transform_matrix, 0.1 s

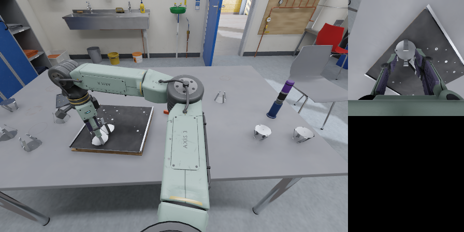R 679 298 98, 0 0 -100, 79 62 0, 43. Base. Camera 239 -4 557, 74 -3 -67, -4 -100 0
matrix: -0.619 0.785 0.001 0.679 0.785 0.619 -0.003 0.298 -0.003 -0.001 -1.000 0.098; gripper: 0.043
base: 0.000 0.000 0.000

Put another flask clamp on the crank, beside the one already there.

matrix: -0.619 0.785 0.002 0.679 0.785 0.619 0.006 0.298 0.003 0.006 -1.000 0.094; gripper: 0.037
